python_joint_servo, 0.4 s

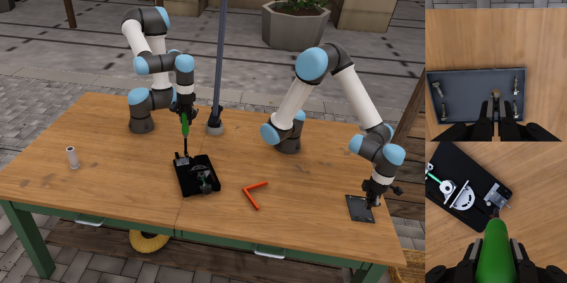R joints 33 -11 112 101 90 -121, 326 -85 265, 0 0 -100, -43 -90 0, 33. L joints -52 18 115 132 90 -143, 486 747 63, 0 -1 -100, 100 -1 0, 4. Camera 1505 226 1048, -79 -12 -60, -18 98 3
right.servo_j([0.582, -0.184, 1.948, 1.764, 1.574, -2.117])
right.gripper.move(0.033)
left.servo_j([-0.911, 0.310, 2.000, 2.307, 1.567, -2.490])
left.gripper.move(0.004)

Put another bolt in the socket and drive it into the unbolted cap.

right.servo_j([0.584, -0.192, 1.933, 1.745, 1.573, -2.116])
right.gripper.move(0.024)
left.servo_j([-0.893, 0.294, 2.000, 2.246, 1.557, -2.314])
left.gripper.move(0.000)
